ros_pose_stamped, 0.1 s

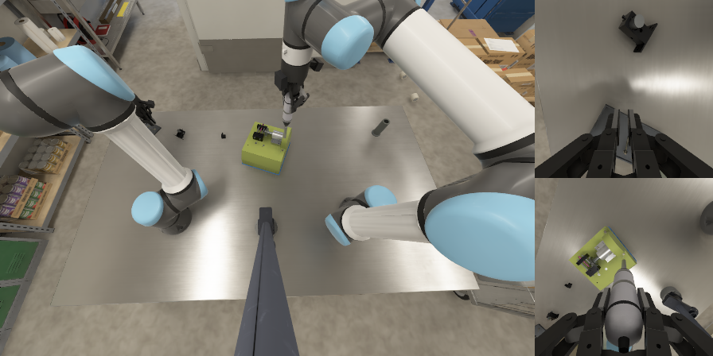R 351 -90 395, -1 0 -100, -87 -50 1, 34. L 553 586 95, -7 -15 -99, -100 4 6, 10. Camera -102 -2 840, 39 -1 -92, -3 -100 0
right_pose: {position: {x: 0.3509, y: -0.0904, z: 0.3946}, orientation: {x: 0.866, y: -0.501, z: -0.002, w: 0.003}}
right_gripper: {position: 0.0344}
left_pose: {position: {x: 0.5528, y: 0.5858, z: 0.0954}, orientation: {x: 0.692, y: -0.717, z: 0.032, w: 0.078}}
left_gripper: {position: 0.0100}

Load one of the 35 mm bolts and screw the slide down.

right_pose: {position: {x: 0.3509, y: -0.0903, z: 0.3956}, orientation: {x: 0.866, y: -0.501, z: -0.002, w: 0.003}}
right_gripper: {position: 0.0246}
left_pose: {position: {x: 0.5654, y: 0.6219, z: 0.0756}, orientation: {x: 0.716, y: -0.698, z: 0.008, w: 0.018}}
